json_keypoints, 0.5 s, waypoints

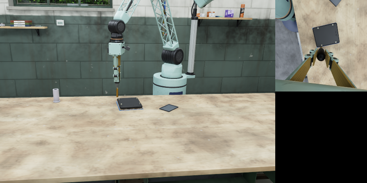R 299 -543 183, 0 0 -100, 89 -45 0, 33. Base. Camera 1873 -915 580, -91 30 -29, 31 95 2
{"arm": {"points": [299.0, -543.5, 303.4, 275.2, -531.5, 183.5, 322.4, -555.2, 183.4]}, "base": [0.0, 0.0, 0.000]}

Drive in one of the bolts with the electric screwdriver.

{"arm": {"points": [306.0, -532.4, 295.9, 287.8, -523.4, 175.9, 323.9, -541.5, 175.9]}, "base": [0.3, 0.5, 0.000]}
